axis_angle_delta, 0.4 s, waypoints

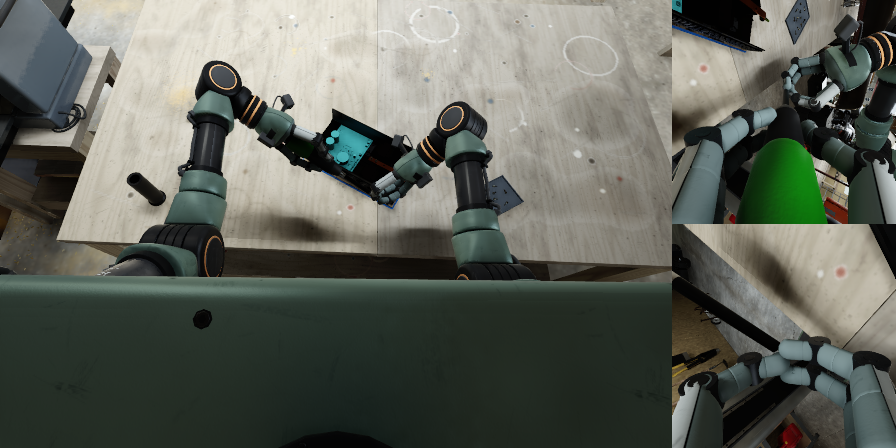R 432 -86 156, -31 61 -73, 34 -65 -68, 0, tips 0 -4 129, 12 4 131, -12 4 131. L 484 36 237, -29 -79 -54, -16 -52 84, 20, tips 0 21 145, 12 -15 146, -12 -17 146. Base. Camera 111 1 830, 36 0 -93, 1 -100 0

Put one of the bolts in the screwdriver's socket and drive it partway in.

right position: -0.1 -0.2 -0.2; rotation: -0.95 -0.27 0.18 0.5; thumb: 0.0 0.1 0.0; index: 0.0 -0.1 0.0; middle: 0.0 -0.1 -0.1
left position: -0.1 0.0 0.1; rotation: 0.95 -0.29 0.10 0.2; gripper: 0.6; thumb: 0.0 -3.0 -1.4; index: 0.0 2.7 -1.5; middle: 0.0 2.7 -1.4
base: 0.0 0.0 0.0
